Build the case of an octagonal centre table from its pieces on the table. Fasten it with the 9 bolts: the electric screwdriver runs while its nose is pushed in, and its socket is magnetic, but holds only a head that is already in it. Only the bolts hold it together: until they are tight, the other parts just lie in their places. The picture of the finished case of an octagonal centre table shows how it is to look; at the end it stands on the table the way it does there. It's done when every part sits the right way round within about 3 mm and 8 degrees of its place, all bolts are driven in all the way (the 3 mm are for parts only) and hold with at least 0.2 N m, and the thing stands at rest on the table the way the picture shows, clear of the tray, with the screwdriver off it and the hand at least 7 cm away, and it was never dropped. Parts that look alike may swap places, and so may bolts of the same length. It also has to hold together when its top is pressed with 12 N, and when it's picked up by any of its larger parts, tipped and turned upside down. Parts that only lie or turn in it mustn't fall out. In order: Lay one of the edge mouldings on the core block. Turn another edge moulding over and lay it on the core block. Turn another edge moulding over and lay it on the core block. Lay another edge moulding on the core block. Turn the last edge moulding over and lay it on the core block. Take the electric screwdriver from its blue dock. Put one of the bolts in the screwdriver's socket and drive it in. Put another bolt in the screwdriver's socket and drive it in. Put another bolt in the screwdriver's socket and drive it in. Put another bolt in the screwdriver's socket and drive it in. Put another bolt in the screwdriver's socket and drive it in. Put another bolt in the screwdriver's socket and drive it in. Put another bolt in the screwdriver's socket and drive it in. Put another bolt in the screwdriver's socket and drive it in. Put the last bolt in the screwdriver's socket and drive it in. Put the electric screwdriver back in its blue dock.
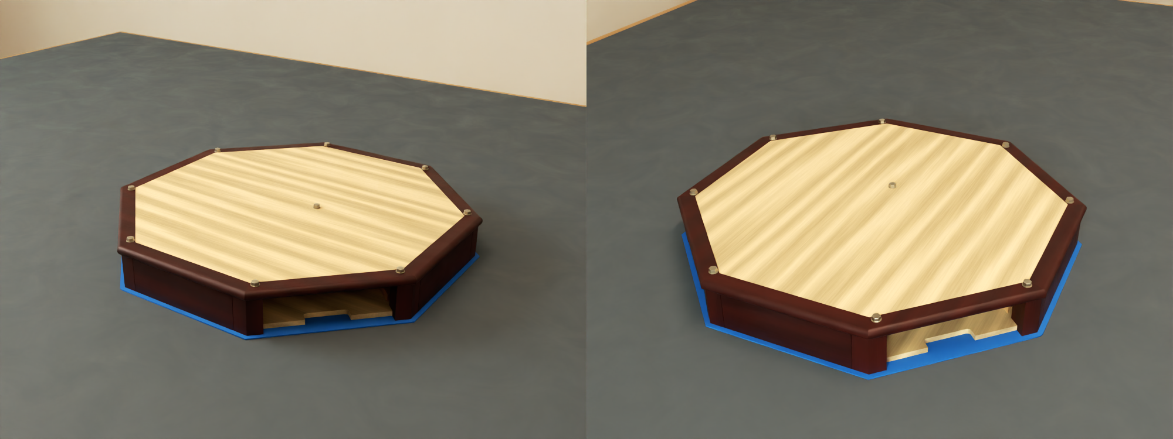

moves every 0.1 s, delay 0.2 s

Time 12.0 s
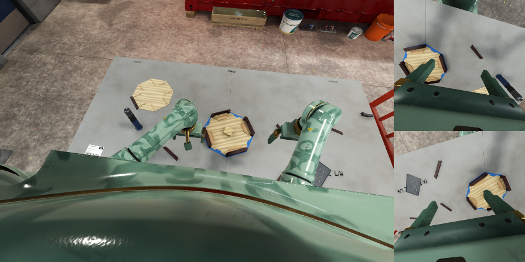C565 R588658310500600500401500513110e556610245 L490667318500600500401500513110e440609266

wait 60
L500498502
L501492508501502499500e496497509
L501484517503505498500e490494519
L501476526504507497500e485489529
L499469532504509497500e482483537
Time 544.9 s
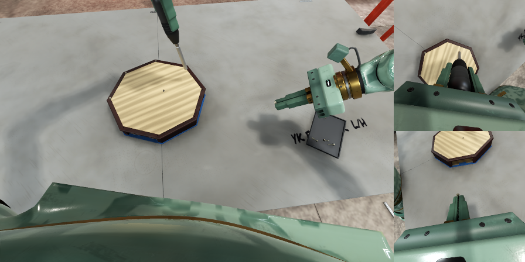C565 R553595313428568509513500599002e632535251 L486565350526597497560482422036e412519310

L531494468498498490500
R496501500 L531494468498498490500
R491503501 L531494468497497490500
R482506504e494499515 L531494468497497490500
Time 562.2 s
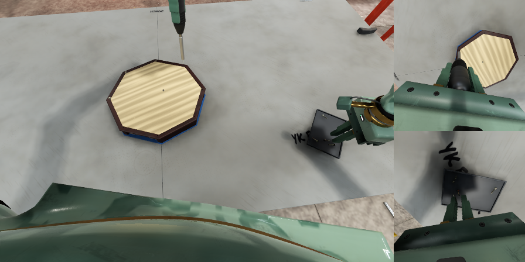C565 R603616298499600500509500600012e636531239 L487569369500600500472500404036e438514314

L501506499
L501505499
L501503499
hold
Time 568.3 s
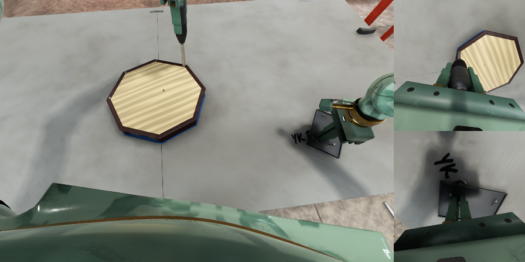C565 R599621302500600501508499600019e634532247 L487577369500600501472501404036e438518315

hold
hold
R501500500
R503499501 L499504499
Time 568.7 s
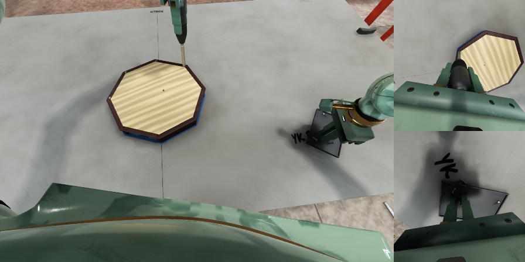C565 R599621301500600500508500600012e634532247 L487577369500600501472501404036e438518315

R506498501
R509498500
R511499499
R509501499 L500504500
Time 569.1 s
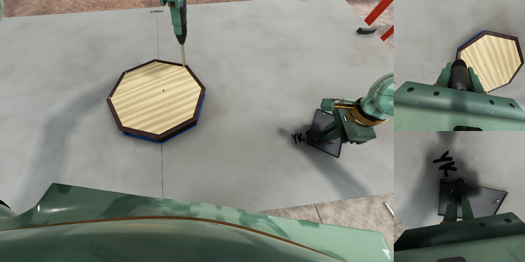C565 R600621301500600501508499600012e634532245 L487577368500600501472501404036e437518315

R505502500
R502502500
hold
R500502500 L500504499
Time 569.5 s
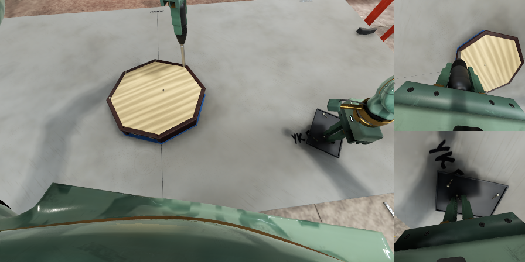C565 R604621301500600501508499600012e634533244 L487577369500600501472501404036e438518315

R500502500500500500488
L499504500
hold
L500504500
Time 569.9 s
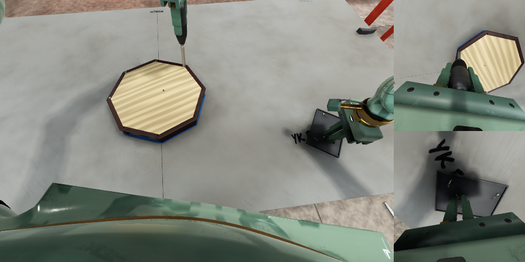C565 R604621301500600500508500600002e634533244 L487577369500600501472501404036e438518315

hold
hold
R500501500
R500499500
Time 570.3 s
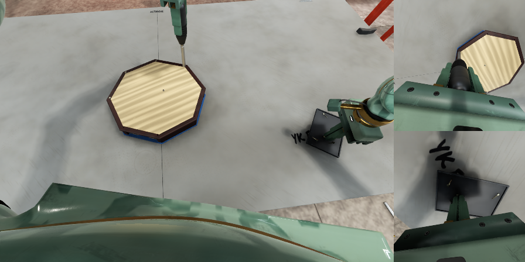C565 R604621301500600500508500600002e634533244 L487577369500600501472501404036e438518315

R500495500
R498486500500500501500
R492478502500500504500
R477477506501501510500
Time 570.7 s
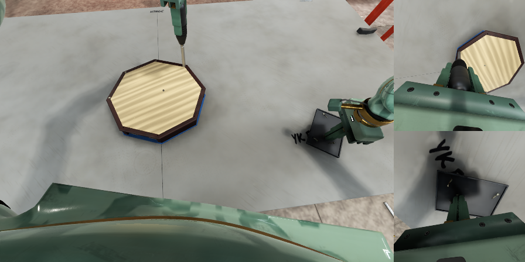C565 R604621301500600501508499600002e634533244 L487577368500600501473501404036e438518315

R463478509502501517500
R453479511503501522500
R447479512503501525500
R445479513503502526500
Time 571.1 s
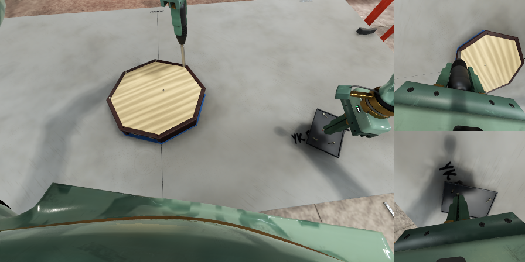C565 R595611303486599502509499600002e635531242 L487577369500600501472501404036e438518315

R445478513503502526500
R445478513503501526500
R448478512503501525500
R459482510502501521500
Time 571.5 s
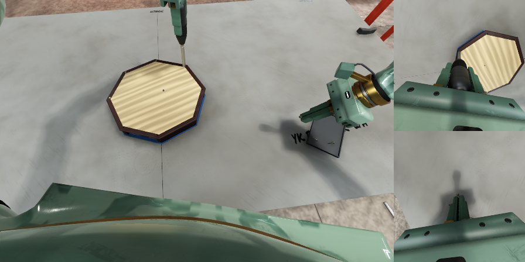C565 R569601309448585507512499599002e634533247 L487577369500600501472501404036e438518315

R472488507501501515500
R486494504501501508500
hold
hold
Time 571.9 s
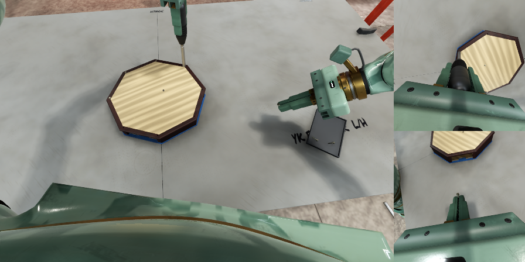C565 R553595313428569509513500599002e632535250 L487577369500600501472501404036e438518315

hold
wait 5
L499502500
L499500500
L500497499
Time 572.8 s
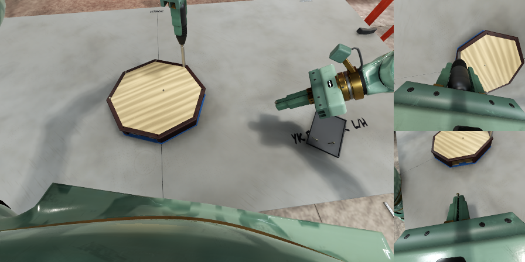C565 R553594313428568510513500599002e632535250 L487577369500600501472501404036e438518315

L500494499
L500489498
L502482495499501498500
L507481487499502496500
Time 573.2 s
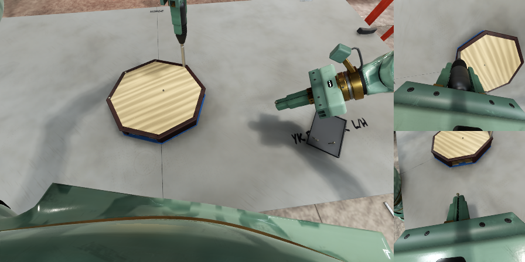C565 R553594313428568510513500599002e632535250 L487577368500600500472500404036e438518315

L512483478499502493500
L516485471499503490500
L518487466499504488500
L519489465498504487500
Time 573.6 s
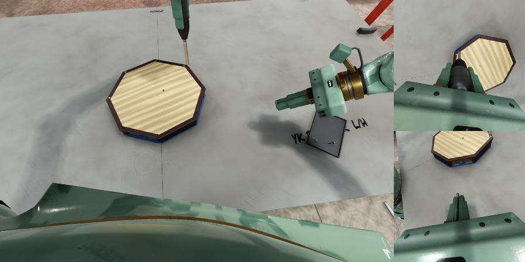C565 R553594313427568510513500599002e632535250 L491569362508600499469502405036e431514313

L520490466498504488500
L521491465499504488500
R499500500 L521491463499504487500
R495501500 L521491462499504486500
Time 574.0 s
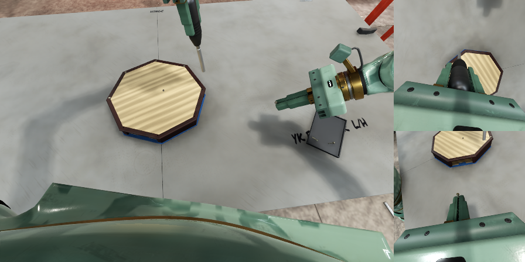C565 R553594313428568510513500599002e632535250 L500565348525597497464506407036e422516313

R489503501 L522492463499504486500
R481506504 L523493463499504487500
R478506506500499500500 L522494465500504487500
R480501505 L519494469500503489500e495510499
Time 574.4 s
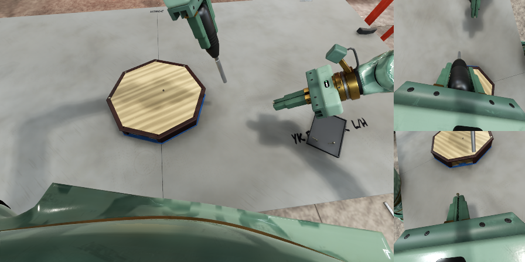C565 R550595314428568510513500599002e631536254 L509562332543590495461513409036e417522312

R486496502 L515495475500502491500
R492494500 L510496484500502494500
R497496500 L504500492
L501499498
